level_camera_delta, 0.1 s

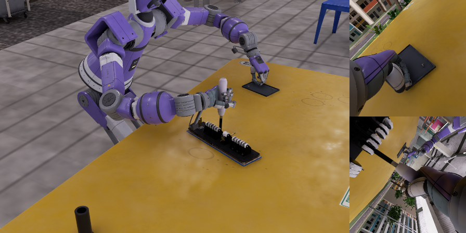R 211 735 1465, 100 7 -5, 5 5 100, 0, tips 35 64 102, 20 40 65, 5 39 65, -10 38 58. L 368 907 1959, 0 100 0, -52 0 85, 0, tips 18 -41 105, 19 -54 107, 6 -45 63, -10 -43 56. Base. Camera 905, -2 48 88, 100 3 0

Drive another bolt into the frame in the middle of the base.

R500502500500500500500t500501499i501506493m501508495r499507496 L501501500500500500500t500497498i500503499m500500501r500500500 B500500500
